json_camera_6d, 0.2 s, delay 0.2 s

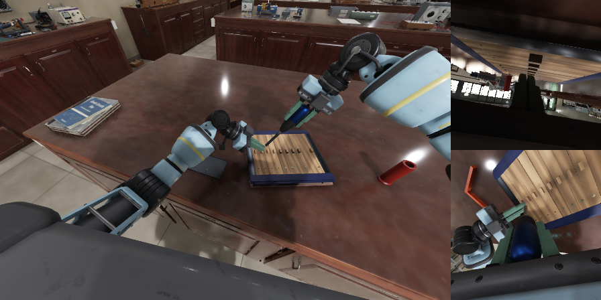R 221 -99 488, -41 56 72, 85 53 8, 35. L 142 -10 604, 82 43 38, 10 -76 64, 2. Base. Head 12 50. Camera 521, 0 -65 -76
{"right": {"position": [0.221, -0.099, 0.488], "rotation": [0.337, -0.642, 0.689, 0.845, 0.528, 0.079], "gripper": 0.035}, "left": {"position": [0.142, -0.010, 0.604], "rotation": [-0.567, 0.487, 0.665, 0.104, -0.758, 0.644], "gripper": 0.002}, "base": [0.000, 0.000, 0.000], "head": [0.202, 0.866]}

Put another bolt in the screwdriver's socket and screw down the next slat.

{"right": {"position": [0.218, -0.095, 0.491], "rotation": [0.337, -0.642, 0.689, 0.845, 0.529, 0.080], "gripper": 0.025}, "left": {"position": [0.141, -0.011, 0.603], "rotation": [-0.567, 0.487, 0.665, 0.104, -0.758, 0.644], "gripper": 0.003}, "base": [0.000, 0.000, 0.000], "head": [0.201, 0.866]}
